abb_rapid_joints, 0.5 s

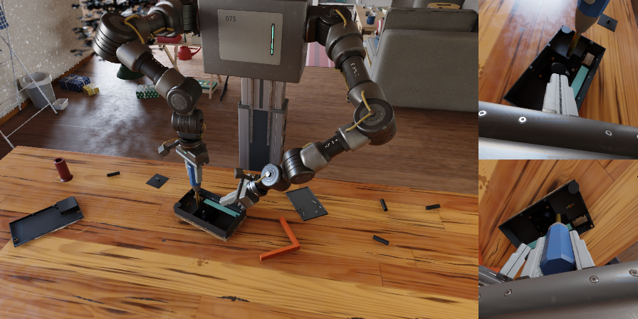R joints 99 7 -124 102 -56 2 35, 476 -89 179, 0 0 -100, -53 -85 0, 34. L joints 67 28 -112 92 -11 4 -121, 488 11 101, 7 -79 -61, -100 -9 0, 1. Torso joints 826. Base. Camera 1221 291 892, -75 -23 -62, -28 96 -2
T_ROB_R: MoveAbsJ [98.9,7.3,-123.9,102.3,-56.2,1.8,34.6], vmax, fine, tool0;
T_ROB_R: g_MoveTo 34.3;
T_ROB_L: MoveAbsJ [67.0,28.3,-111.6,92.4,-11.1,3.7,-121.0], vmax, fine, tool0;
T_ROB_L: g_MoveTo 0.6;
Set_torso [825.9];
Set_base [0.0,0.0,0.0];

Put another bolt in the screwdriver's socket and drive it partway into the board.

T_ROB_R: MoveAbsJ [98.2,7.3,-124.1,102.0,-55.9,1.3,34.3], vmax, fine, tool0;
T_ROB_R: g_MoveTo 0.0;
T_ROB_L: MoveAbsJ [66.2,26.6,-111.4,90.5,-10.9,3.7,-121.1], vmax, fine, tool0;
T_ROB_L: g_MoveTo 5.3;
